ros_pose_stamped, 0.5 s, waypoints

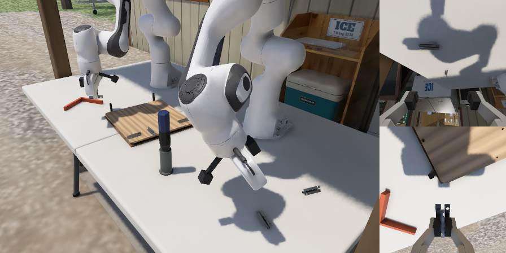R 531 -180 114, -2 1 -100, 51 86 0, 5. L 471 623 148, -48 21 -85, -38 -92 -1, 72. Camera 946 966 587, -56 -67 -48, -77 64 0
right_pose: {position: {x: 0.5310, y: -0.1800, z: 0.1140}, orientation: {x: -0.265, y: -0.964, z: -0.001, w: 0.012}}
right_gripper: {position: 0.0047}
left_pose: {position: {x: 0.4715, y: 0.6226, z: 0.1477}, orientation: {x: -0.944, y: 0.185, z: 0.266, w: 0.058}}
left_gripper: {position: 0.0721}

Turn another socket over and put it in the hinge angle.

right_pose: {position: {x: 0.4952, y: -0.0360, z: 0.0987}, orientation: {x: -0.053, y: -0.999, z: 0.002, w: 0.002}}
right_gripper: {position: 0.0000}
left_pose: {position: {x: 0.4508, y: 0.6776, z: 0.0590}, orientation: {x: -0.934, y: 0.195, z: 0.292, w: 0.061}}
